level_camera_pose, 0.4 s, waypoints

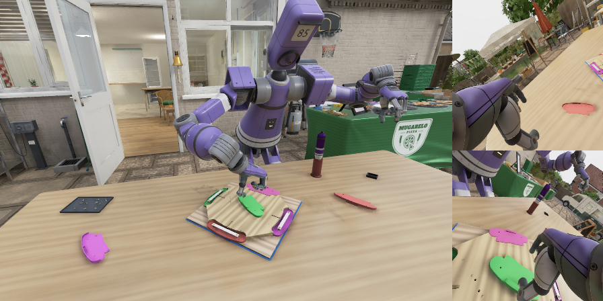R 81 397 615, 4 100 3, 89 -5 46, 37, tips 15 11 113, 15 83 114, 6 43 75, -10 40 66. L 611 193 767, -4 97 -25, 12 26 96, 41, tips 15 -8 118, 15 -86 119, 6 -43 74, -10 -40 66. Base. Camera 464, -1 36 93, 100 3 0
R520599404504600503589495546037t500500500i500500500m500500500r500500500 L653548442496597475512526596041t500500500i500500500m500500500r500500500 B500500500

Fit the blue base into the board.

R518612405504600502591495540037t500499500i500500501 L653548442497597475511526596042m500499499
